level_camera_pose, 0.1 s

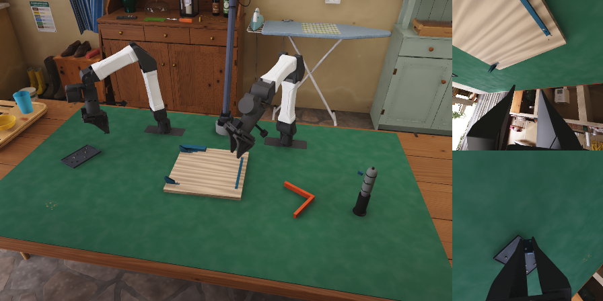R -527 812 1295, 5 95 -29, 46 -28 -84, 15. L 39 751 1042, -56 76 -32, 52 2 -86, 39. Camera 916, 0 58 82, 100 0 0
R368703574505595471546472416015 L510688511444576468552502414039

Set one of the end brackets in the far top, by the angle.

R374701567510593463567467434010 L500686513436572473539500408036
